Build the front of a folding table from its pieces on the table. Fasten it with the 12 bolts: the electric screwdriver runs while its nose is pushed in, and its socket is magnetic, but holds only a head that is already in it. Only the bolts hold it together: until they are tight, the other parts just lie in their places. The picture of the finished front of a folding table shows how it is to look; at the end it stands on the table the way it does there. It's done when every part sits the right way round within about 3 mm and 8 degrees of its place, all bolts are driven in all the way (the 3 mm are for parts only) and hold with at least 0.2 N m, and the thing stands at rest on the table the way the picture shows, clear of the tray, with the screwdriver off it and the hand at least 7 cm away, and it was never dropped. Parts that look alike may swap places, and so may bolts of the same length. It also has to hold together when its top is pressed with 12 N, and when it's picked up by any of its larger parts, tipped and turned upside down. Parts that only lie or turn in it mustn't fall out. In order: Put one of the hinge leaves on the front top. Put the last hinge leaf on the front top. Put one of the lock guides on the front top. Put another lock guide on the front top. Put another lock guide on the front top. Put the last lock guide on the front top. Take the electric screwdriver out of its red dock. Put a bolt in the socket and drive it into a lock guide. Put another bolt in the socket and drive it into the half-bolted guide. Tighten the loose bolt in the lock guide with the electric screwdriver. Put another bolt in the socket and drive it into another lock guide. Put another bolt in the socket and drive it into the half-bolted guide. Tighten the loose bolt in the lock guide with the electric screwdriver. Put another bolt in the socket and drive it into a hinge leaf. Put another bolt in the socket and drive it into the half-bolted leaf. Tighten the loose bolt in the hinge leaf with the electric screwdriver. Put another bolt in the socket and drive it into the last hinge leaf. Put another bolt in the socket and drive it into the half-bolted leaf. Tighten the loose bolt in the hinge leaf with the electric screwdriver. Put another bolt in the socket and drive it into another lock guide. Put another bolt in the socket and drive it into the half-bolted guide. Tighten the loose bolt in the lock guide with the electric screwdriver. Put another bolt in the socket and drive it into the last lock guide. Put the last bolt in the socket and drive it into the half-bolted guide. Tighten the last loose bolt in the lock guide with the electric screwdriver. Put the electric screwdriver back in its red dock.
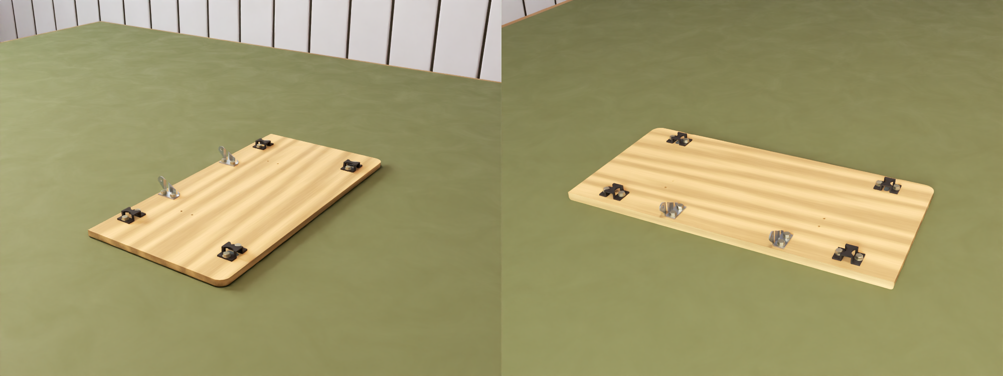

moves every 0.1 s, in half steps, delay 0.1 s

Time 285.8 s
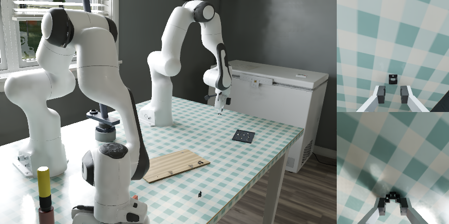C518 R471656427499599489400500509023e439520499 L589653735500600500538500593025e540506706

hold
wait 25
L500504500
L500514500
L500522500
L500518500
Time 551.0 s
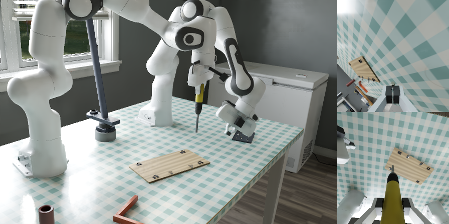C518 R537583577500600500456500410029e428500539 L576641611450582472583555511002e539506664

L478494479512472521500
L478494479512474521500
L475494479514476522500
L476494480514474522500
L476494480515474524500
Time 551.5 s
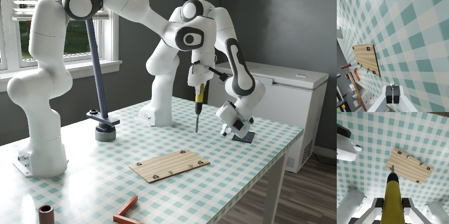C518 R537583577500600500456500410029e428500539 L570639605442575468565567537002e539507662

L473494480515476524500
L473494480515478524500
L475492479516478523500
L476494480518478524500
L478494479516478523500
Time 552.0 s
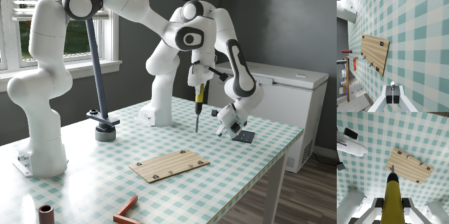C518 R537583577500600500456500410029e428500539 L563638600434566464538571559002e540507661

L478496479518478524500
L476494480518478524500
L474496481518480524500
L476496480518480524500
L475496479519482526500
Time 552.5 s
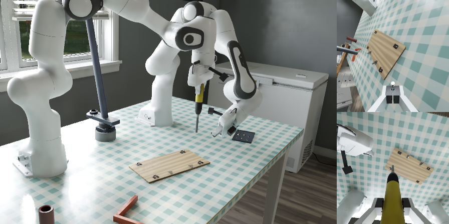C518 R537583577500600500456500410029e428500539 L557636595428557460509565576002e541509659

L476492480519482526500
L475494479519484526500
L476496480521484526500
L473496480521484526500
L476494480520484525500
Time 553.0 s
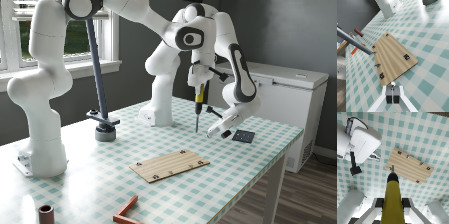C518 R537583577500600500456500410029e428500539 L551635589422546457482548586002e542511656

L476494480521486526500
L476494480521486526500
L476496480520488528500
L476496480520488528500
L478498484520490525500
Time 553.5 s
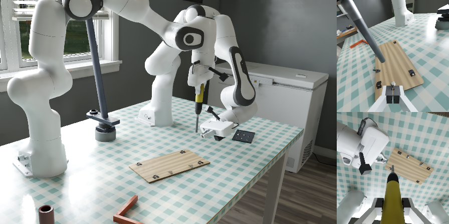C518 R537583577500600500456500410029e428500539 L544633584418536455461524589002e544513654

L481498484518492522500
L485498489514494517500
L486500491509494513500
L488502494506496508500
L490504497
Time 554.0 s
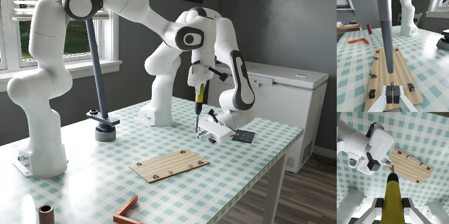C518 R537583577500600500456500410029e428500539 L540633580416527453452502588002e545516652

L496500498
L499500498
hold
hold
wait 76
R500498500500504500500
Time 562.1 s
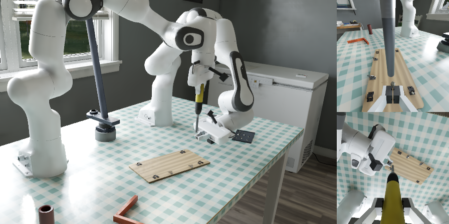C518 R537583577500600500456500410029e428500539 L538633579416526453451500587002e546516651

R501500502500512500500
R502502503500524500500
R502504503500536500500
R502506503500544500500
R504506505500544500500
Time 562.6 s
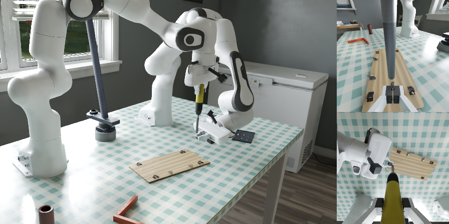C518 R538584578500600500438500421029e428500539 L538633579416526453451500587002e546516651

R504506505500540500500
R504504502500534500500
R501502502500522500500
hold
R500498500500502500500
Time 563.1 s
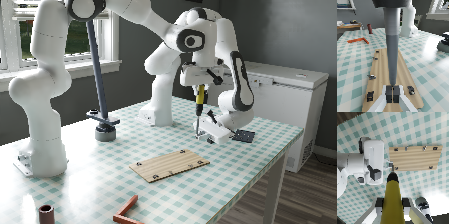C518 R538585579500600500418500443029e430501540 L538633579416526453451500587002e546516651

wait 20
R500500500
R500502500
R500504500
R500504500
R500502500500504500500
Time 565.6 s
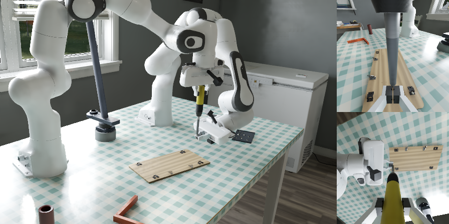C518 R538586579500600500417500444029e430501540 L538633579416526453451500587002e546516651

R500502500500510500500 L500498500
R500502500500512500500
R500502500500514500500
R500502500500514500500
R498500501500514500500
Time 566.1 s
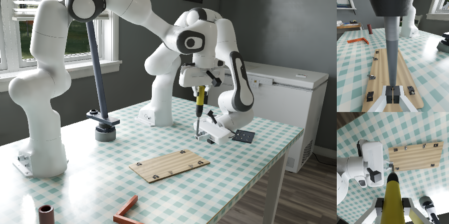C518 R538586579500600501413500451029e430501540 L538634579416527453451500587002e546516651

R498500501500514500500
R498498501500514500500
R500500500500514500500
R500500500500514500500
R500500500500514500500
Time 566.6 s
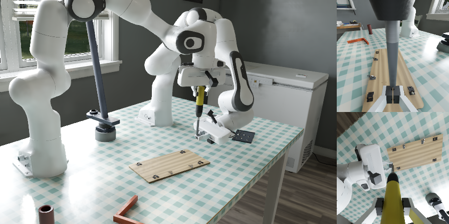C518 R538587579500600500407500463029e430501540 L538633579416526453451500587002e545516651

R500500500500512500500
R500498500500508500500
R500498500500500500500
R500500500500494500500
R500500500500492500500
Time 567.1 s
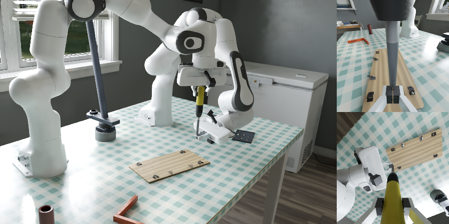C518 R538587579500600500404500470029e430501540 L538633579416526453451500587001e545516651

R500500500500492500500
hold
hold
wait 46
L500500500500500500515
R500498500 L500500500500500500510
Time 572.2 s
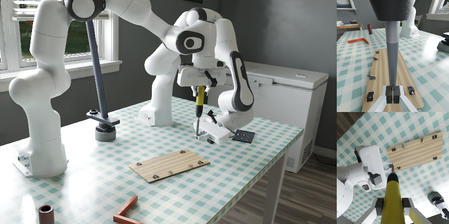C518 R538587579500600500406500466029e430501540 L538633579416526453451500587002e545516651

R500496500
hold
hold
R499496498 L504500502
R495496496 L505502504
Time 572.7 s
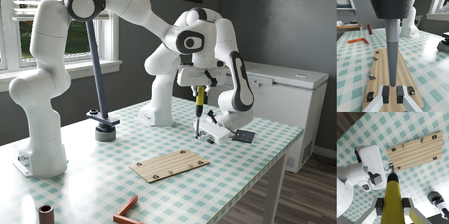C518 R538586579500600500406500466029e430501540 L538633579416526453451500587012e545516651

R488494494500498500500 L512502506500500497500
R480494492500492500500 L516504508502502496500
R473500497500482500500 L522512506505506489500
R466510505500474500500 L523524501507512483497
R464524516498468501500 L516532488508514477505
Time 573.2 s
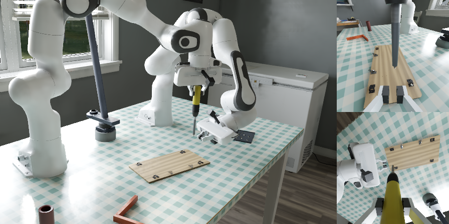C518 R533586578501600500410501457029e425499541 L542635581416532456454501589012e546516652

R468534523498466501500 L509538479509516474500
R471542528498464501500 L499540471510518473500
R473544527500464500500 L498540470510518473500
R479540525501466502500 L497538475510516476500
R484536519501470502500 L497536482509512479500
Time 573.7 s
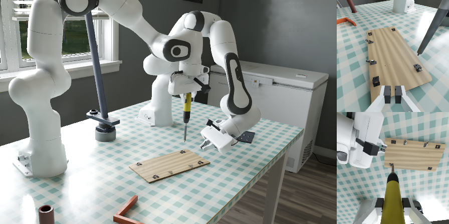C518 R526595583500600500426500433029e423498543 L544644575419551471467502594007e544519645

R491530511500476500500 L497530490506510484500
R493526507500484500500 L496524495503508488500
R498518504500492500500 L500518500
R500510503 L500510500
R500504500 L501506502502500499500
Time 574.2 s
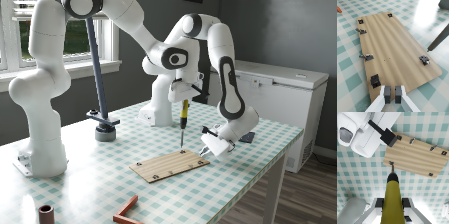C518 R523604586500600500440500420029e426499542 L544652573424562481476501597007e542522640

hold
hold
R500498500500498500500
hold
hold
hold
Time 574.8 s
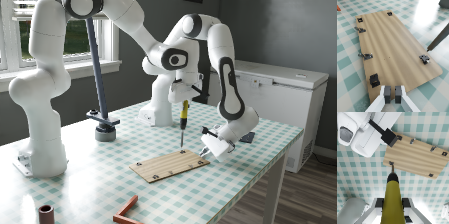C518 R523604586500600500441500419029e427499542 L544652573425563481476500597007e543522639

hold
hold
hold
hold
hold
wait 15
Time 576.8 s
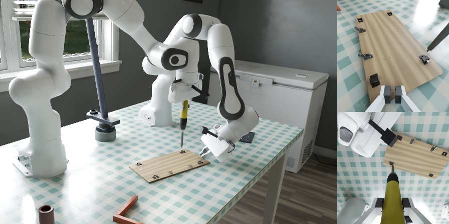C518 R523604586500600500441500419029e427499542 L544652573425563481476500597007e543522639

hold
hold
hold
hold
hold
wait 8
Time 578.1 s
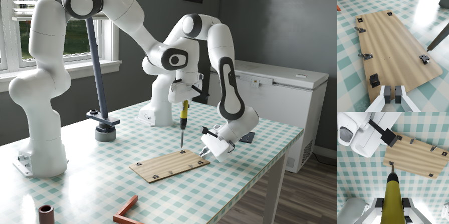C518 R523604586500600500441500419029e427499542 L544652573425563481476500597007e543522639

hold
hold
hold
hold
hold
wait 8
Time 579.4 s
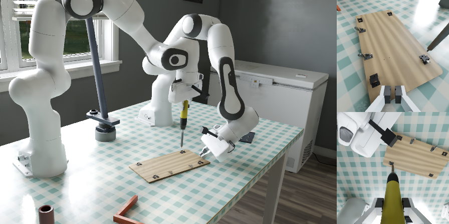C518 R523604586500600500441500419029e427499542 L544652573425563481476500597007e543522639

hold
hold
hold
hold
hold
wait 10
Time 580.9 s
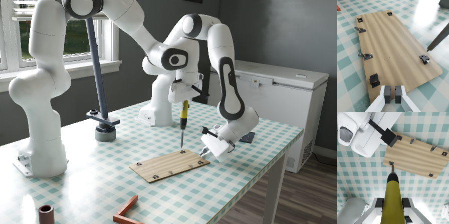C518 R523604586500600500441500419029e427499542 L544652573425563481476500597007e543522639

hold
hold
hold
hold
hold
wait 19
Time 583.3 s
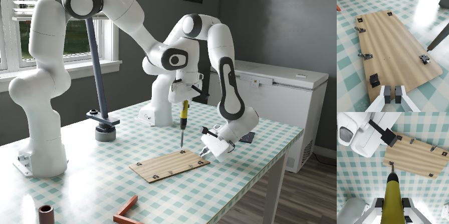C518 R523604586500600500441500419029e427499542 L544652573425563481476500597007e543522639

hold
hold
hold
hold
hold
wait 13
